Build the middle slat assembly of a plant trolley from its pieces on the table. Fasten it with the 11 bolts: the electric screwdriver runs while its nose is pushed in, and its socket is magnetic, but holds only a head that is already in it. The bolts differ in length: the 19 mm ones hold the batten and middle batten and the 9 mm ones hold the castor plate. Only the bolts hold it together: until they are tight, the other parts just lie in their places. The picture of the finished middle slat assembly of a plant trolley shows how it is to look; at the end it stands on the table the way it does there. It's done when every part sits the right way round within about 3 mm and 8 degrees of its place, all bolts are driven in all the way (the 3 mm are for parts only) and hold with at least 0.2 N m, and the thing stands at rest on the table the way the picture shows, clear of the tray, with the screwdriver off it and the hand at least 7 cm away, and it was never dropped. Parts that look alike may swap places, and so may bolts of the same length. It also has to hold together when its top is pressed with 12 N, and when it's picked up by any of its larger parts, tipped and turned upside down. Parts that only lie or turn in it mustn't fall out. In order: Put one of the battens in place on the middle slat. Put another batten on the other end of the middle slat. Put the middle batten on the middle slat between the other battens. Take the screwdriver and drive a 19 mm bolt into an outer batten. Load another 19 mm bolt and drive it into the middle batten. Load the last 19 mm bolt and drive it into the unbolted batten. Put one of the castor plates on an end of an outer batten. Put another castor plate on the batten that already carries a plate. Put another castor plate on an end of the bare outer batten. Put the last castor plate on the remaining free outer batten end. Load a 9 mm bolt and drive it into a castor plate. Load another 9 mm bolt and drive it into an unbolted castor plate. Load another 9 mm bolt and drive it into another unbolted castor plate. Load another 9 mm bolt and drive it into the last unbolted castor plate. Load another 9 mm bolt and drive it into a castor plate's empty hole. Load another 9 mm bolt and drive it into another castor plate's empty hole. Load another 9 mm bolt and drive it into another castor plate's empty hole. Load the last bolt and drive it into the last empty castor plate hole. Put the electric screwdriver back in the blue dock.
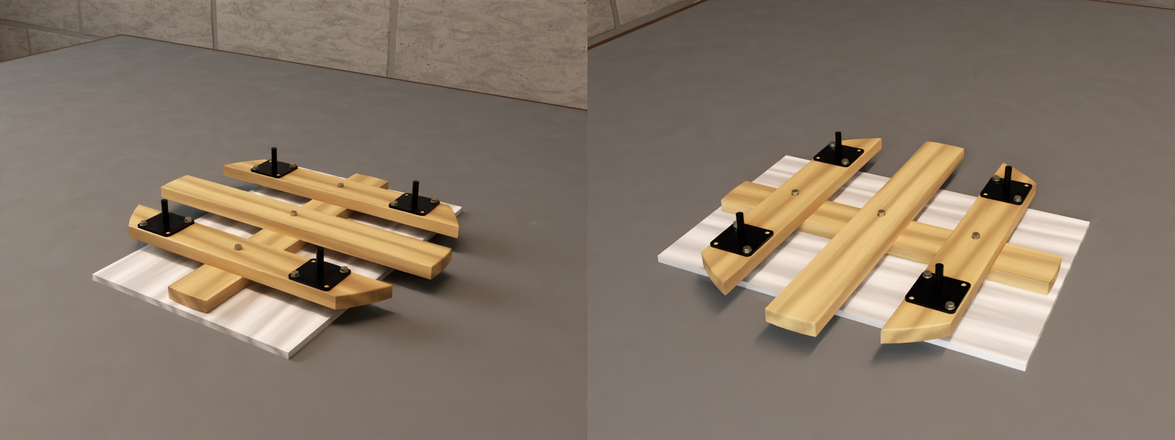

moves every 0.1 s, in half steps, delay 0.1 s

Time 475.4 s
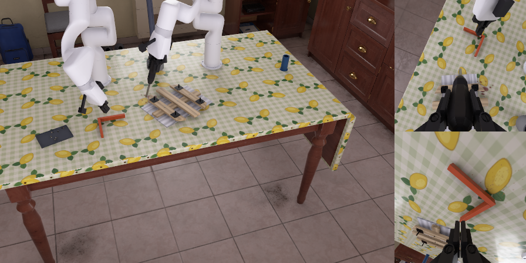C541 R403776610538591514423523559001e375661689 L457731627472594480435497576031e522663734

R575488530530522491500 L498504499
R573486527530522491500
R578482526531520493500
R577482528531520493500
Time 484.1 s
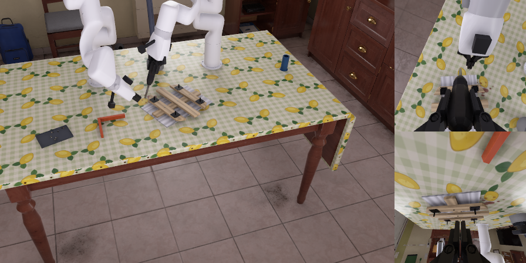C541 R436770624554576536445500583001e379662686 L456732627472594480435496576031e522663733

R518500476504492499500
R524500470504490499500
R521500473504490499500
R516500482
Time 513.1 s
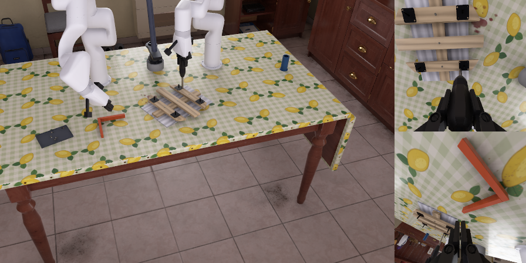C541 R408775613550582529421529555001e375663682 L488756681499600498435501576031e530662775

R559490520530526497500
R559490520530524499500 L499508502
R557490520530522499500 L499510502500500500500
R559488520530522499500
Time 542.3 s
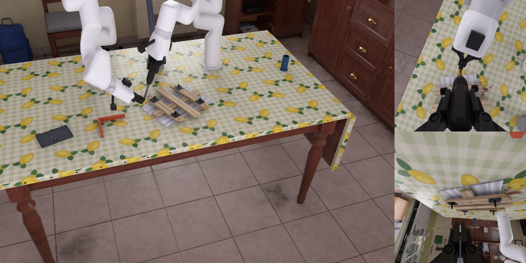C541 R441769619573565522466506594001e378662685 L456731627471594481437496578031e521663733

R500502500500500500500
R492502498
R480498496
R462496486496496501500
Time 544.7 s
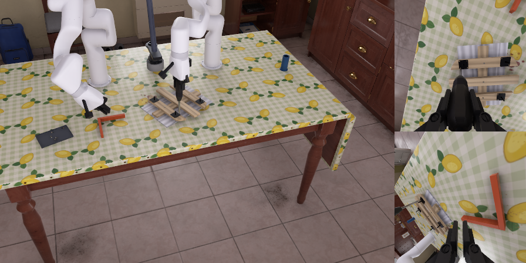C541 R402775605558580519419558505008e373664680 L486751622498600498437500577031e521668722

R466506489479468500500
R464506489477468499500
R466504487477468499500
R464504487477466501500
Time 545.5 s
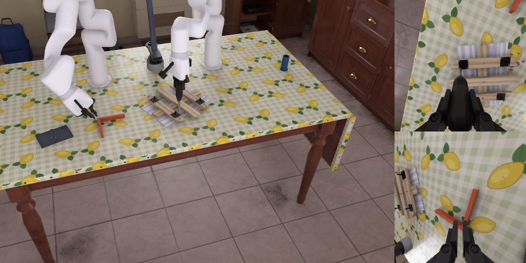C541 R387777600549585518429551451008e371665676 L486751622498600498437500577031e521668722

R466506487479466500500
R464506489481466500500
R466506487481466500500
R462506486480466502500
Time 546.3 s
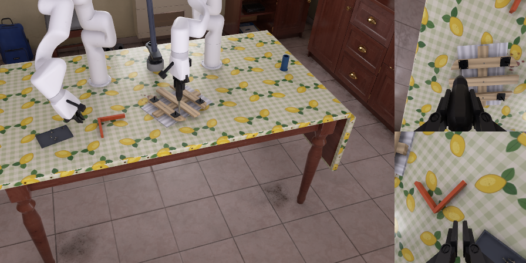C541 R373780594540590516464532412008e369667672 L486751622498600498437500577031e521668722

R466506487485464502500
R463508491485466502500
R464508489485464502500
R464508489485462502500
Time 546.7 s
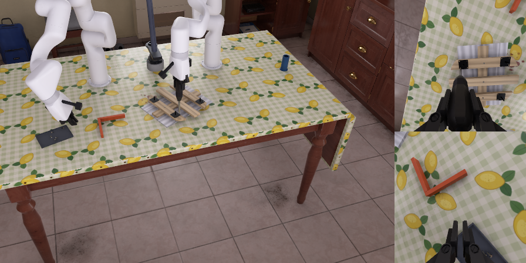C541 R365782591535592515490519402008e367669669 L486751622498600498437500577031e521668722

R463508491487462502500
R462504488485464502500
R464504487487464502500
R462510486487464502500
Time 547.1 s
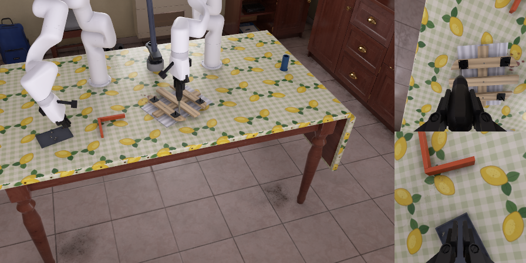C541 R358783589531594514514510401008e365670668 L486751622498600498437500577031e521668722

R464514487487464502500
R468522488489466501500
R473536492491472501500
R483540495496482501500
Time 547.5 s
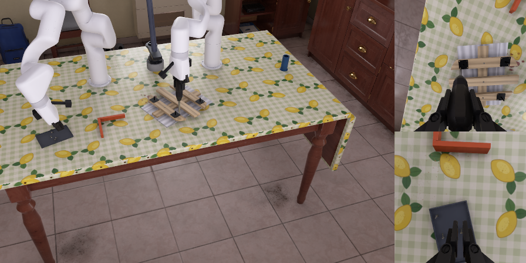C541 R350786586527596513538502408008e363672665 L486751622498600498437500577031e521668722

R490530497497492501500
R499518497
R500512500
R500506500
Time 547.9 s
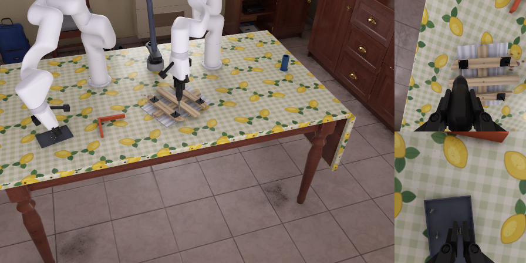C541 R348793585525596513546500411008e362674662 L486751622498600498437500577031e521668722

hold
hold
hold
hold
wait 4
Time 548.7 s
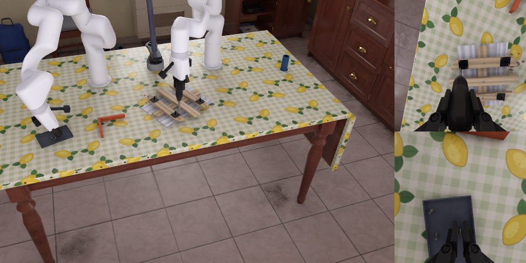C541 R348793585525596513546500411008e362675661 L486751622498600498437500577031e521668722

hold
hold
hold
hold
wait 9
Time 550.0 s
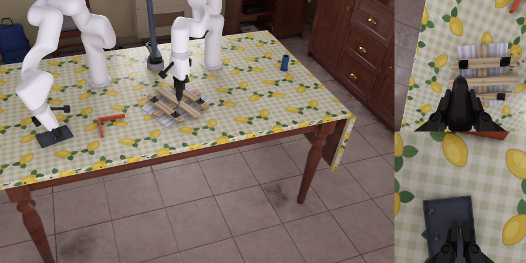C541 R348793585525596513546500411008e362675661 L486751622498600498437500577031e521668722

hold
hold
hold
hold
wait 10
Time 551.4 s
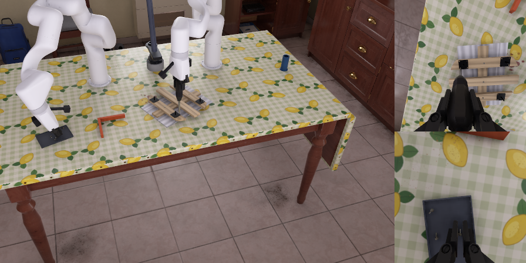C541 R348793585525596513546500411008e362675661 L486751622498600498437500577031e521668722

hold
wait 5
R502506501498500499500 L500500500
R501512503497502501500 L503504499
R501514503 L503506499
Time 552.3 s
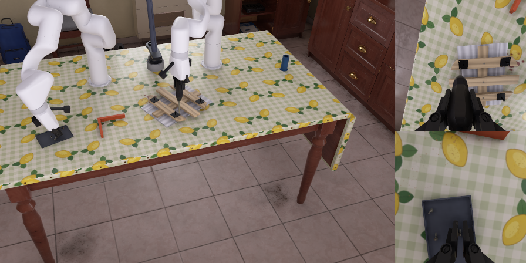C541 R348795586525596512546500411008e361675661 L486752622498600498437500578031e521668722

R500508500500502500500
R500506500 L500500500
R498506499 L500500500
R500506500 L500502500
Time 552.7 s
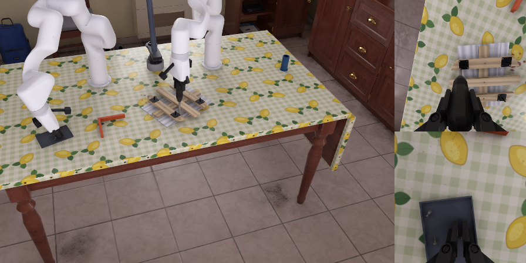C541 R348796586525596512545500411008e361675661 L486753622498600498437500577031e521668722

R500506500 L500502500
R500504500 L499502502
L501500503
L501500503
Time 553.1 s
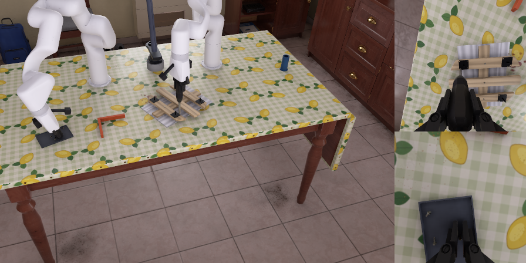C541 R348796586525596512545500411008e361675660 L486753622498600498437500577031e521668722

R500504500500500500495 L500500500
L500502500
hold
hold
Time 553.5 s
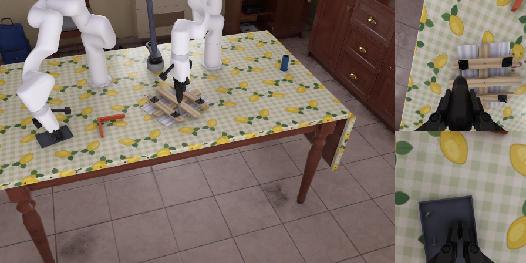C541 R348796586525596512545500411002e361675660 L486754622498600498437500577031e521668722

hold
hold
hold
hold
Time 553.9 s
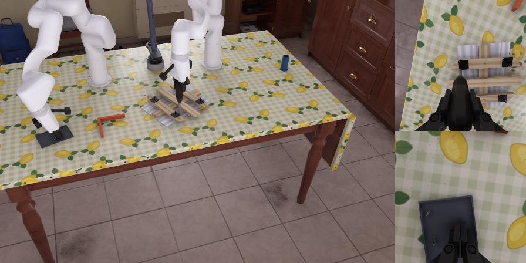C541 R348796586525596512545500411001e361675660 L486754622498600498437500577031e521668722

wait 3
Re482500505 Le509500497
L500498500501500498500
hold
hold
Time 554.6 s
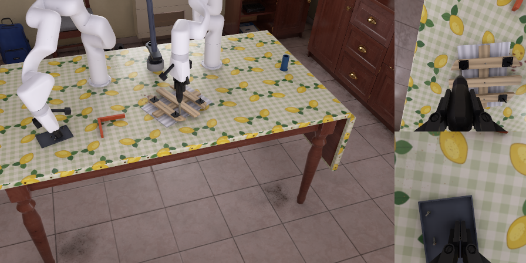C541 R348796586525596512545500411001e359675661 L486754622499600498437501577031e522668722

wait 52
R502496501 L500500500
R502484501 L500504500
R506462502502506501500 L501508498
R515444505504514501500 L501508498
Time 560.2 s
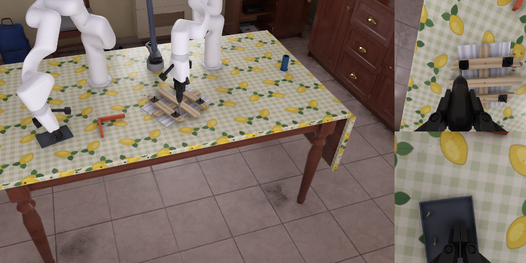C541 R348795586525596512545500411001e359675662 L486754622499600498437501577031e522668721

R526446510508524500500 L502510501
R533462516513532500500
R534480517515536500500 L502510501
R537488516515536500500 L502510501
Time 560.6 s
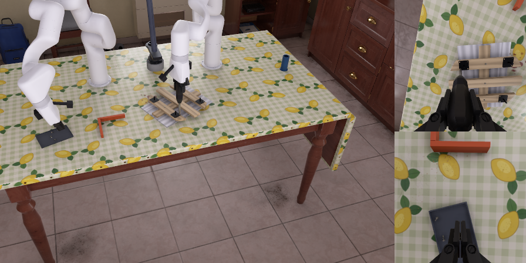C541 R353786588526596513530505405001e362671667 L486755622499600499437500578031e522668721

R539492516516536501500
R538494518516538501500
R540492514514538502500
R537494516516538503500
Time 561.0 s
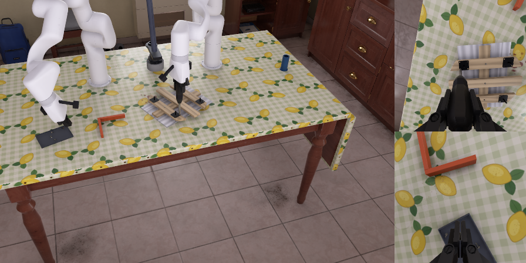C541 R361783591529594516504515401001e365669669 L486755622499600499437500578031e522668721

R537494516516536503500 L501510503
R538492514516536503500
R539492516516536503500
R538496518518536502500 L502510501
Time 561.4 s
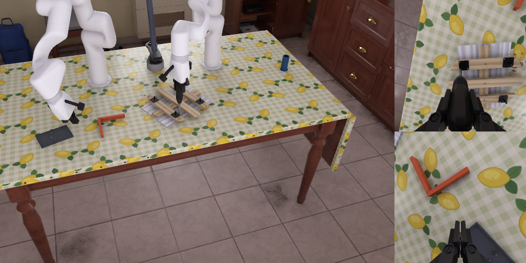C541 R368782594532593518478526406001e367667672 L486755622499600498437500577031e522668721

R537492516516536503500
R537494516518534503500
R537494516518534503500
R540492514518536503500 L502510501
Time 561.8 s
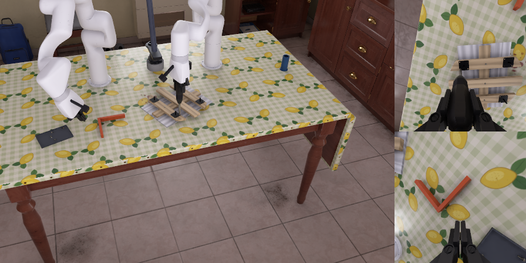C541 R376781598535592521454536419001e369666674 L486755622499600499437500578031e522668721

R537492516518536503500
R537494516518534503500 L501510503
R536496518518534503500 L501510503
R539492516519536506500
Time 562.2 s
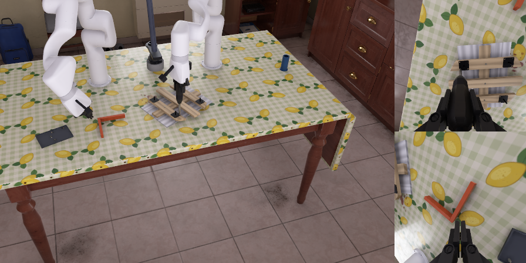C541 R385779602538589523433544441001e371665676 L486755622499600499437500577031e522668721

R537492516519534506500 L502510501
R537494516520534504500
R537494516520534504500 L502512501
R539492516519534506500
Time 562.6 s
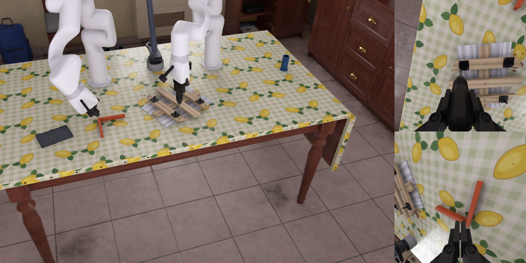C541 R393778605541587526419548466001e373665678 L486755622499600499437500578031e522669720

R537492516519534506500
R537494516521532507500
R537494516521532507500
R540494514521532507500
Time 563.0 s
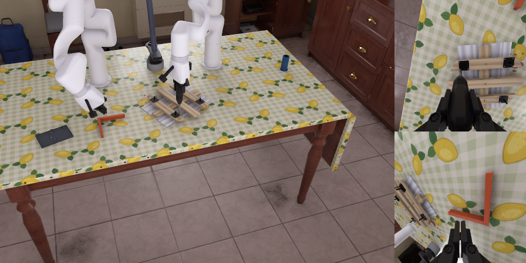C541 R399776608543586528412547490001e374664679 L486756622499600499437500578031e522669720

R537494516521534507500
R536494518521534507500
R537492516521532507500 L501510503
R539494516521532507500 L501512503
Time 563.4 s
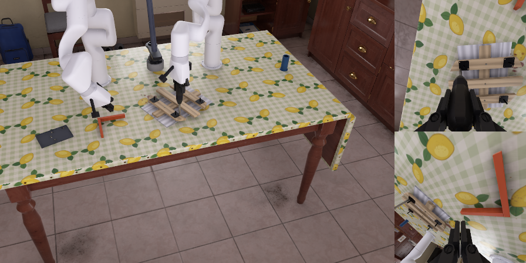C541 R407775611546584530411542518001e375663681 L486756622499600499437500578031e522669720

R539494516523534507500
R538492518523532507500
R537492516523530507500
R537492516523530507500
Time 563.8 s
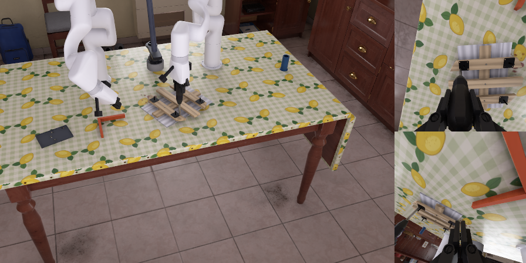C541 R415773615549581532416533544001e376663682 L486756622499600499437500577031e522669720

R537494516523530507500
R537494516522530509500
R537494516524532510500
R539494516524530510500
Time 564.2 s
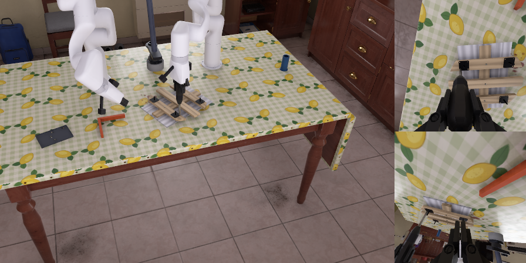C541 R423772618551579534427519566001e377663683 L486756622499600499437500577031e522669720

R540494519523528507500
R545494523519524506500
R539496523513516504500
R530498518506508502500
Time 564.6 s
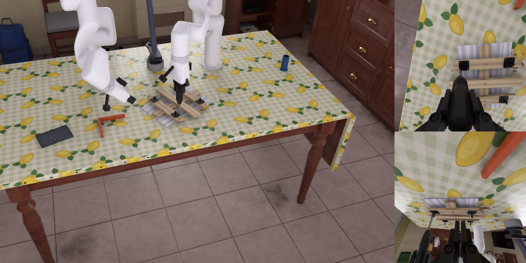C541 R433771622554576536442502582001e379663684 L486756622499600499437500577031e522669720

R516500509502504501500
R512500508
R507500504
hold
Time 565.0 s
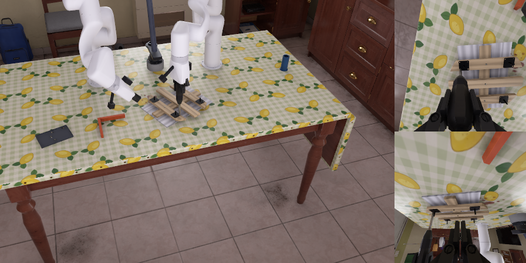C541 R436770624554576536444500583001e379662685 L486756622499600499437500577031e522669720

hold
hold
hold
Le516502495
hold
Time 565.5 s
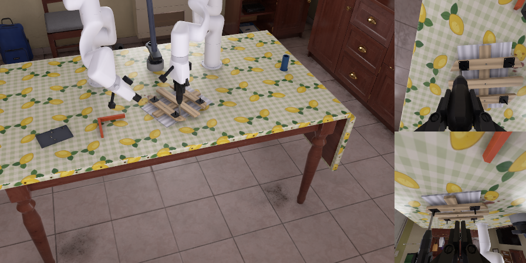C541 R437771624554576536444500583001e379662685 L486756622499600499437500577031e522669720

hold
hold
hold
hold
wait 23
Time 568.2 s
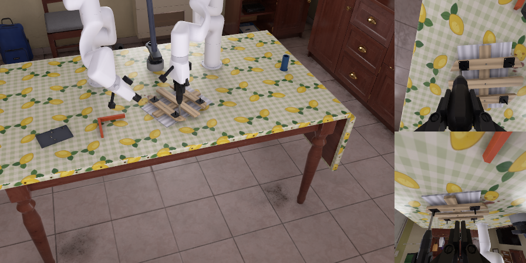C541 R437771624554576536444500583001e379662685 L486756622499600499437500578031e524669720

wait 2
L507508511497500501500
L515506519492500504500
L520506529487500507500
L521508532485500508500
L522508536482500509500
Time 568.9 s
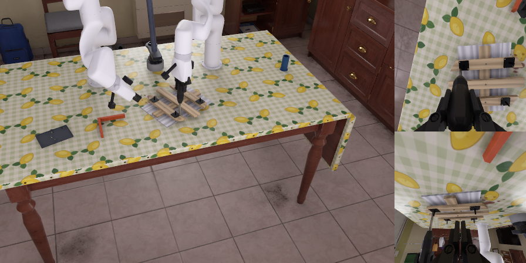C541 R437771624554576536444500583001e379662685 L488756625494599491437503577031e526665727

L522512536482500511500
L521512534482500511500
L518512531484500510500
L514510523487500508500
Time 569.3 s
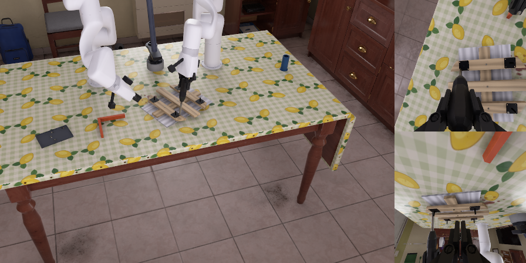C541 R437771624554576536444500583001e379662685 L492757631483595475436509577031e527661741

L509504518490500505500
L503492509
L499476504501500498500
L491450495502500501500
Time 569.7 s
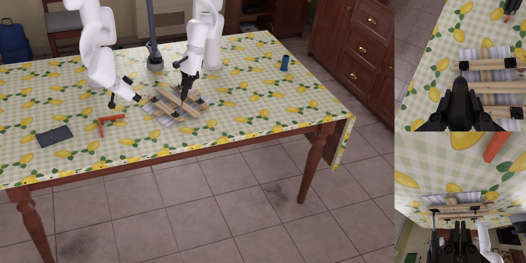C541 R437771624554576536444500583001e379662685 L494758635478592466436512576031e527660747

L480426492501500503500
L451422489503502503500
L424432487508504502500
L404440485510504503500
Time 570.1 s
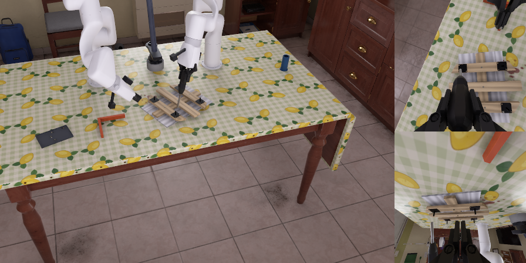C541 R437771624554576536444500583001e379662685 L490746633477592468436510576031e527660750

L407440484509502505500
L409444484509504505500
L407444483511504505500
L419462483509504505500
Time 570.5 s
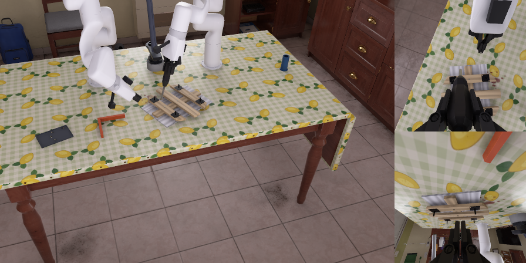C541 R437771624554576536444500583001e379662685 L468733630474594477438502578031e525661740

L438480483505502504500
L459502489503502503500
L477508493
L491510495
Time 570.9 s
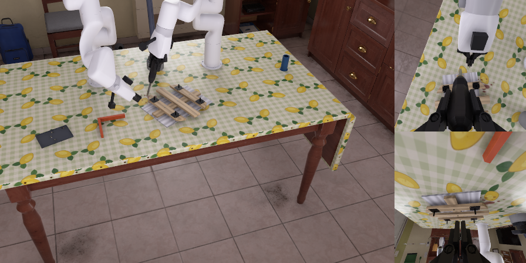C541 R437771624554576536444500583001e379662685 L457730628472594481439498579031e523663733

L496508499
L498502499
hold
hold
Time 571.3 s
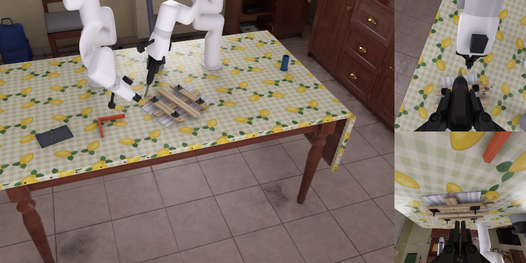C541 R437771624554576536444500583001e379662685 L456732627472594481439498579031e523664732

hold
hold
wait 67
R503498499498506499500
R504498495496512499500
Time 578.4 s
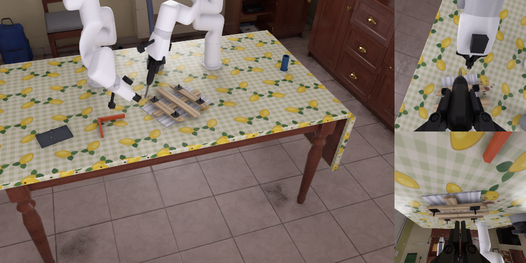C541 R437771624554576536445500583001e379662686 L456732627472594481439498579031e523664732

R509500492495520496500
R511502491493528496500
R512500489492532493500
R512498487492534493500
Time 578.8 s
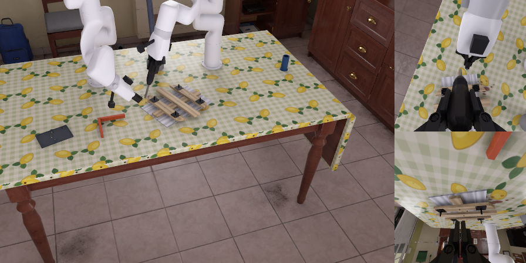C541 R439770623561575524458505591001e378661691 L456732627472594481439498579031e523664732

R510500488494534494500
R511500491494530492500
R507500492494522494500
R506500495495516494500
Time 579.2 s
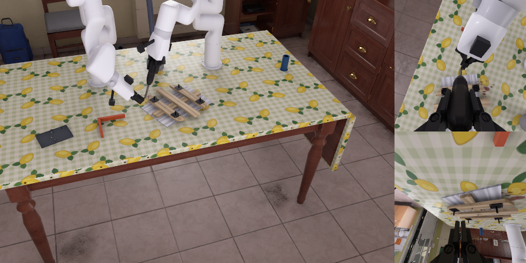C541 R440770620568573508478510597001e378660695 L456732627472594481439498579031e523664732

R506498495497510497500
R501500498499506497500
R503496499
R500496500500502500500
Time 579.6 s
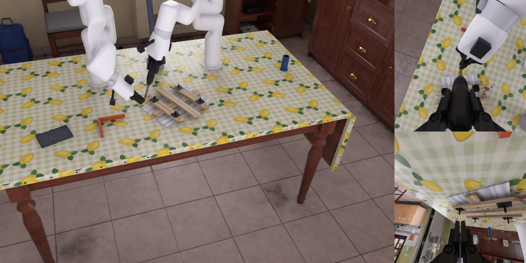C541 R441770619570571501486513598001e377660696 L456732627472594481439498579031e523664732

R500494500
R501496503
R502496501
R500498500
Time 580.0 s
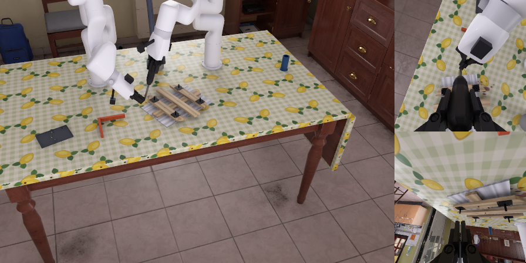C541 R442769620570571500487513598001e377660697 L456732627472594481439498579031e523664732

L500498500497500501500
R500498500
hold
L500500500500500500500
